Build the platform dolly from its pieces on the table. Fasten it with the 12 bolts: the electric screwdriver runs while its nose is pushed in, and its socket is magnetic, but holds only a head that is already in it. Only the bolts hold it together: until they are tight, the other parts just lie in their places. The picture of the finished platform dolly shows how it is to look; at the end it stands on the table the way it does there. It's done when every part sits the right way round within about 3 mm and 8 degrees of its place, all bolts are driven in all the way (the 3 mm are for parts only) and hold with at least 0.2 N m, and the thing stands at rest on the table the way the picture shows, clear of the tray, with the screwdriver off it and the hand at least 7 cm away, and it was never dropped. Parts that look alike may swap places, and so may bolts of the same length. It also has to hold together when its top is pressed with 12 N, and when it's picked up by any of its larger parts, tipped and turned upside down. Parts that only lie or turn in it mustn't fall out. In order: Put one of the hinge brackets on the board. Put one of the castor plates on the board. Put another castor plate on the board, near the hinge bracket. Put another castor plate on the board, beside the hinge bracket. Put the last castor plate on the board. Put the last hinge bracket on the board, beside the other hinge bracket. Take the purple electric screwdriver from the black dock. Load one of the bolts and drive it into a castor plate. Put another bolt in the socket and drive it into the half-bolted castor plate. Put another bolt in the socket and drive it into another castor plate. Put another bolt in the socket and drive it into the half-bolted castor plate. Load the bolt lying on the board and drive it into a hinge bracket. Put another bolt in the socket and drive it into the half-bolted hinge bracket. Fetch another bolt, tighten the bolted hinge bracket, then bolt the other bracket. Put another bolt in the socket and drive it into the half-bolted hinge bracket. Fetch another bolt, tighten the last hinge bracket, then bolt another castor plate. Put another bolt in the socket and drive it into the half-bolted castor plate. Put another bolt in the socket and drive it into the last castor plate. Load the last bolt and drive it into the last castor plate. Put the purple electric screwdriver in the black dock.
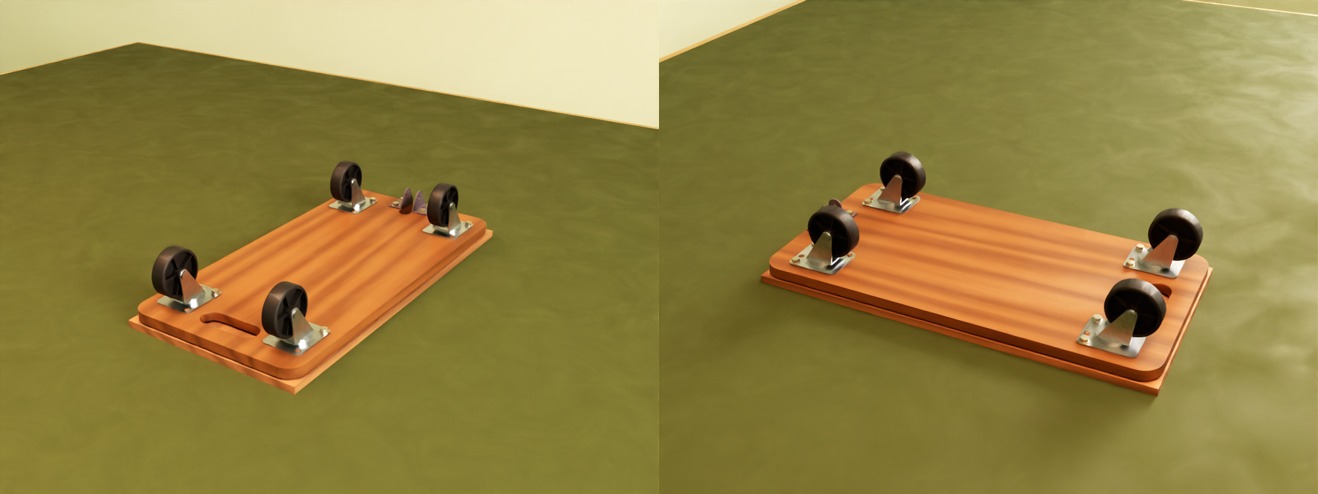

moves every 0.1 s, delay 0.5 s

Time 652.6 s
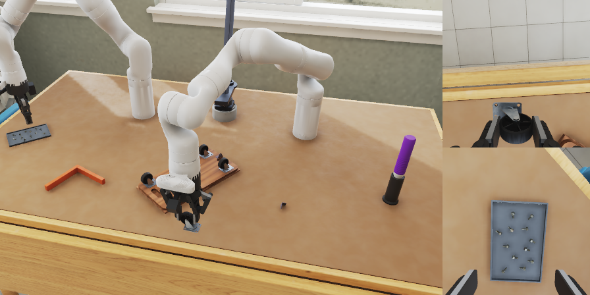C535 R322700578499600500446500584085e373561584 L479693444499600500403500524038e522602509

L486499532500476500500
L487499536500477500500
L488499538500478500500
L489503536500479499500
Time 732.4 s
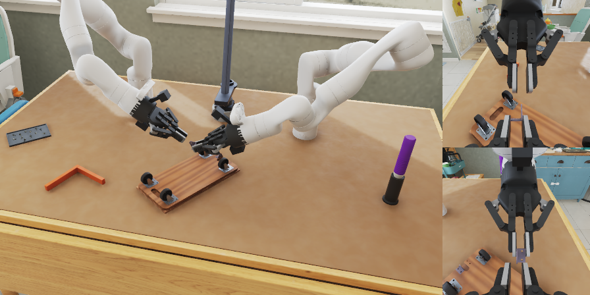C535 R473670503580557481478499402013e379568564 L486675499413546519521500598013e620598496

hold
hold
R500500500500500500487
hold
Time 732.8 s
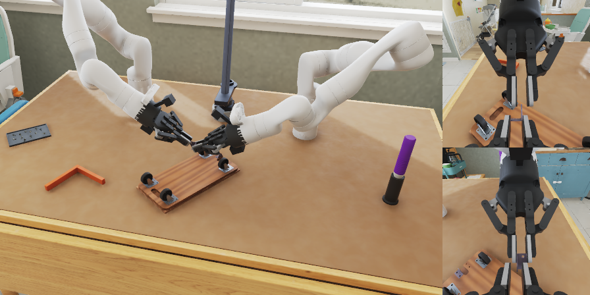C535 R477673502581557483479501402013e380570560 L486675499413546519521500598013e620598496

hold
hold
hold
hold
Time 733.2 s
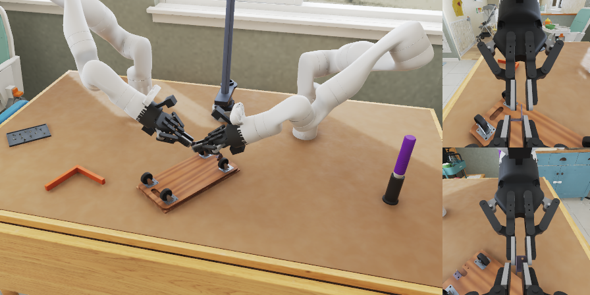C535 R477673502581557483479501402013e381571559 L486675499413546519521500598013e620598496

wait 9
L500500500500500500515
hold
hold
hold
hold
L504498500
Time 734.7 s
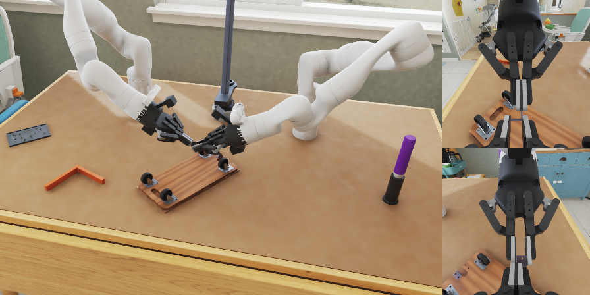C535 R477673502581557483479502402000e381571559 L486675499413546519521500598013e620598496

L510495498
L520490495500500499500
L531486494500500498536
R501501501499499502500 L540485493499500496500
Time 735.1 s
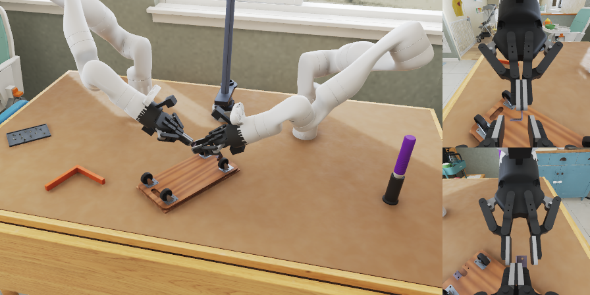C535 R477673502581557483479501402000e381571559 L486675499413546519521500598029e620598496

R502503503498498504500 L546487494499501494500
R504506506496495508500 L550488495498501491500e505458542
R505510508493493513500 L552490496498501489500
R507513510492490517500 L552490497498501488500
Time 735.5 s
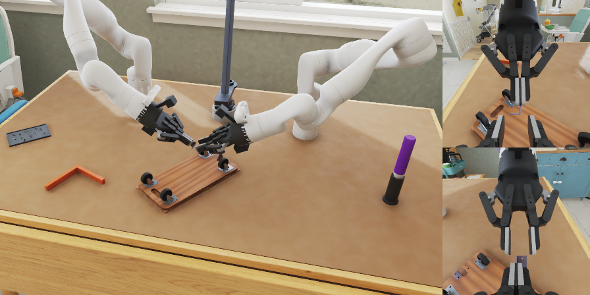C535 R477673502581557483479501402000e381571559 L490673498413546519521500598029e623595499

R508514512492488519500 L553491497498500487500
R507514512493487520500 L552490497497500487500
R507514512493487520500 L552491498497501488500
R508514512493486520500 L553492497498501488500
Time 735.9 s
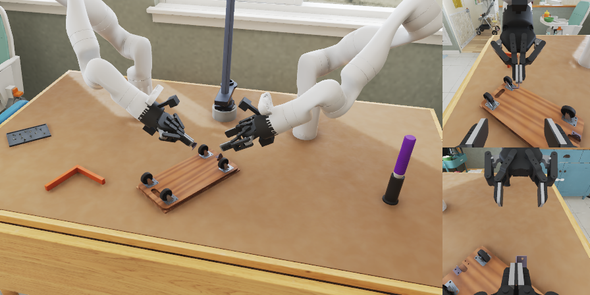C535 R478675503578561484482497402000e384569559 L509667495418554518521500598064e629580515

R508514512494485520500 L554492496498501487500
R508513511496485520500 L553491495498500487500
R508513512497484520500 L553492496498500487500
R509514512498484520500 L553492497498501488500
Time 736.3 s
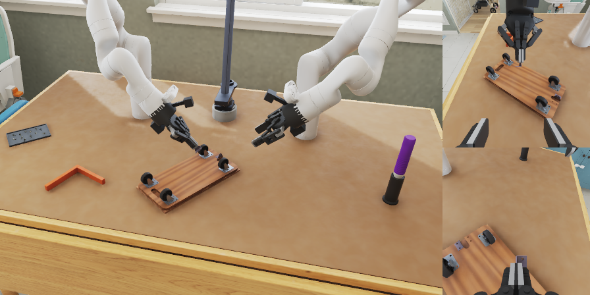C535 R481681508563577488502484401000e401561561 L531663494428568515521500598065e628565533

R508515513498483519500 L554491496498501488500
R507515513499483519500 L554491496498500487500
R506516512500484518500 L552490496498500487500
R506518510501487515500 L553490496497501487500
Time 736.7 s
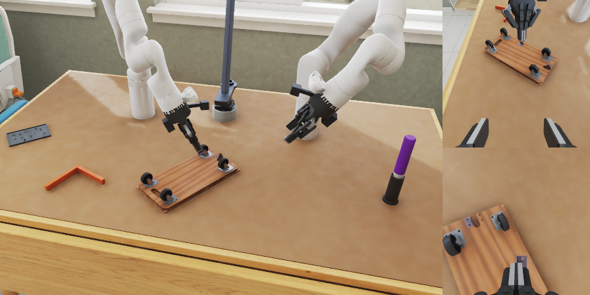C535 R485687513541591493528480406000e422557564 L553659493441580512521501598065e625557547

R504523508502490511500 L554491495497501487500
R503525505501494506500e524515490 L555491495498500487500
R501525502501498503500 L555491496498500487500
R500520501 L555491496498500487500
